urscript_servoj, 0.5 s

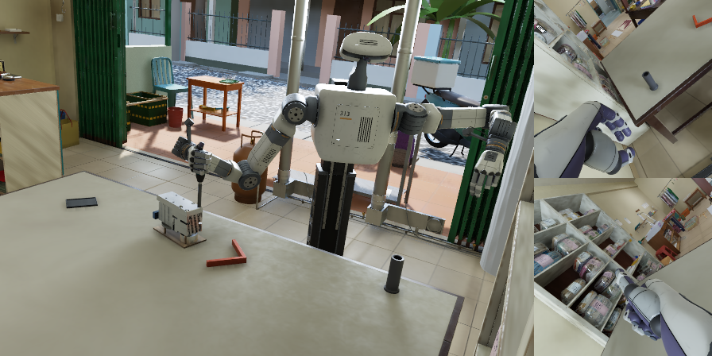R joints -11 26 64 103 113 -82 26, 360 -482 312, 39 92 1, 92 -39 7, 0, tips 64 95 79, 22 35 68, 6 30 63, -11 33 68, -28 42 75. L joints 67 101 -63 126 103 -55 -11, 401 370 283, 0 0 -100, -82 57 0, 16, tips 15 -31 124, 23 -62 125, 6 -62 125, -10 -40 66, -21 -39 60. Torso joints 700. Base. Camera 1807 -383 778, -94 4 -34, 1 100 9
servoj([-0.1858, 0.4483, 1.1224, 1.7973, 1.9709, -1.4386, 0.4610]) # right
rq_move(255) # right
set_thumb([0.064, 0.095, 0.079]) # right
set_index([0.022, 0.035, 0.068]) # right
set_middle([0.006, 0.030, 0.063]) # right
set_ring([-0.011, 0.033, 0.068]) # right
set_little([-0.028, 0.042, 0.075]) # right
servoj([1.1738, 1.7672, -1.0924, 2.1975, 1.8006, -0.9631, -0.1979]) # left
rq_move(213) # left
set_thumb([0.015, -0.031, 0.124]) # left
set_index([0.023, -0.062, 0.125]) # left
set_middle([0.006, -0.062, 0.125]) # left
set_ring([-0.010, -0.040, 0.066]) # left
set_little([-0.021, -0.039, 0.060]) # left
set_torso([0.700])
set_base([0.000, 0.000, 0.0000])

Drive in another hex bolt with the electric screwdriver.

servoj([-0.1828, 0.4418, 1.1180, 1.7802, 1.9715, -1.4418, 0.4523]) # right
set_thumb([0.063, 0.096, 0.079]) # right
set_index([0.022, 0.036, 0.063]) # right
set_middle([0.005, 0.034, 0.058]) # right
set_ring([-0.012, 0.034, 0.065]) # right
set_little([-0.028, 0.042, 0.073]) # right
servoj([1.1743, 1.7616, -1.0881, 2.1989, 1.7949, -0.9684, -0.1886]) # left
rq_move(212) # left
set_thumb([0.015, -0.030, 0.124]) # left
set_base([0.000, 0.000, 0.0001])
